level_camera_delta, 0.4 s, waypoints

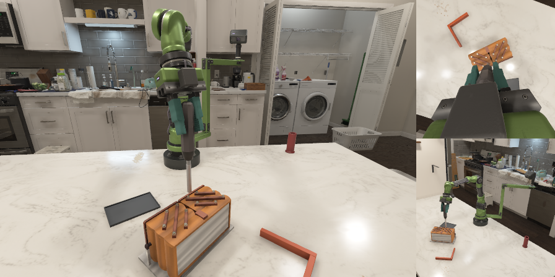R -40 121 418, 20 94 -29, -82 0 -57, 33. Camera 417, 0 33 94, 100 0 0

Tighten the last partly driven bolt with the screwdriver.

R497507500500501500468
